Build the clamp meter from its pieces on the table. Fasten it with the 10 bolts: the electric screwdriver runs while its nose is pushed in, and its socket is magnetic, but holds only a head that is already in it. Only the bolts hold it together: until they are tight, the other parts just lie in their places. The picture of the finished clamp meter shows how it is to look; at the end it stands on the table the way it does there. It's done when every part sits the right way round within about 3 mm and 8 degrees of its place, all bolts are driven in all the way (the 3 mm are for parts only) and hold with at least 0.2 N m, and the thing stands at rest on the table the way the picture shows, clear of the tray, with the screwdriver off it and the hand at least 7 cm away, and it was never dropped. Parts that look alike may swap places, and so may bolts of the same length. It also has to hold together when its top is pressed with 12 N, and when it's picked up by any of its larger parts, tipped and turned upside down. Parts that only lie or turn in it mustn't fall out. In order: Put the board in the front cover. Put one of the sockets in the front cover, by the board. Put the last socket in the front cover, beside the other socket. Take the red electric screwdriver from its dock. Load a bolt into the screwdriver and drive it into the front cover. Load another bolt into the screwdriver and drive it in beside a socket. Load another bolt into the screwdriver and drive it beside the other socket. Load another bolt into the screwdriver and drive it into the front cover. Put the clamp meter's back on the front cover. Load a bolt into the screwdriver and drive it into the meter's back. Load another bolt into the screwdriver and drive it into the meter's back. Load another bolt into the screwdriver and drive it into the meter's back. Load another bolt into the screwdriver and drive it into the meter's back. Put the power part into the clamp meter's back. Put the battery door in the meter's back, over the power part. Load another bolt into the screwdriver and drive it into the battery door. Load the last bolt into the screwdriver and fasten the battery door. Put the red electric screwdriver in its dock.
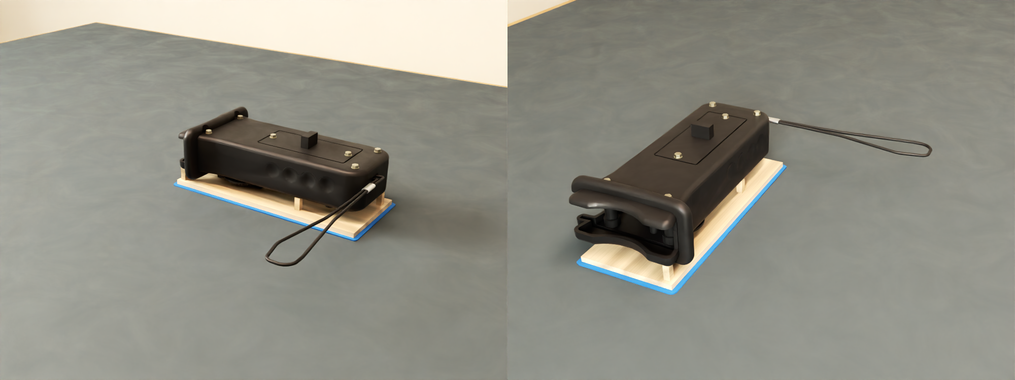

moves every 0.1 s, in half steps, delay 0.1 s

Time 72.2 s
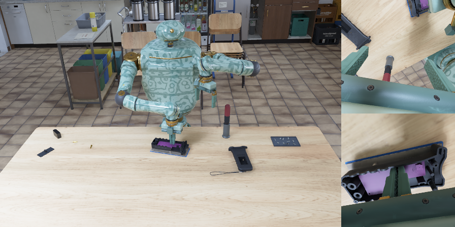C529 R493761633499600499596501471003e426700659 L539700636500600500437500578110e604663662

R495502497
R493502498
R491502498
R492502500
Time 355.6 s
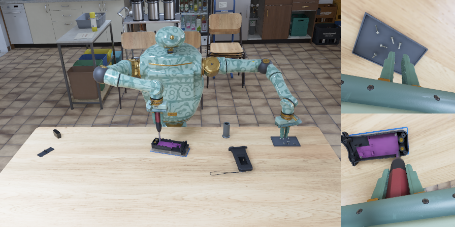C529 R475731641501600502402500520029e405657647 L651760638500600500402500478015e633676701

hold
hold
hold
R499508502
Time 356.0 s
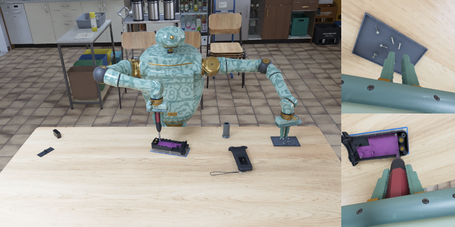C529 R475731641501600502402500520029e405657647 L651760638500600500402500478015e633676701

hold
hold
hold
hold
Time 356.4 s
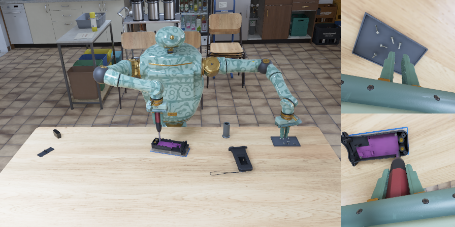C529 R475732641501600502402500520029e405658647 L651760638500600500402500478015e633676701

hold
hold
hold
R499508502
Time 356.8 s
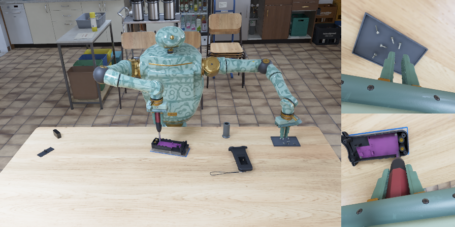C529 R475732641501600502402500520029e405658647 L651760638500600500402500478015e633676701

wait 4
R499506502 L500500500500498500495
R499502502502496501500 L500506498500492500500
R499498502502492501500 L499512496500484500500
R499496502502492500500 L499522494500476500500
R499494502502494500500 L501530494498474500500
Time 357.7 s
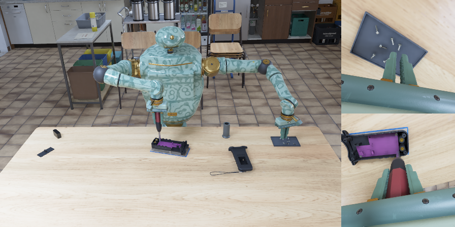C529 R475731641500600502401500517029e405657647 L651762637500600500405500470010e633678700

R499492502 L501530496498484500500
R499488502 L502524500500494498500
R499488502 L500514502
hold
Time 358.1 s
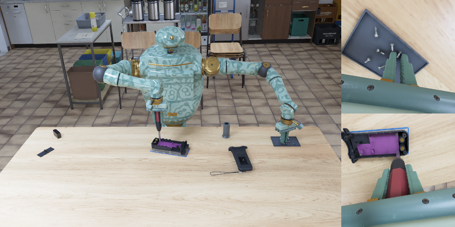C529 R474730641501600503401500515029e404656647 L651768636500600500408500460010e632681698

L500500500500500500500
L500500500500500500491
hold
hold
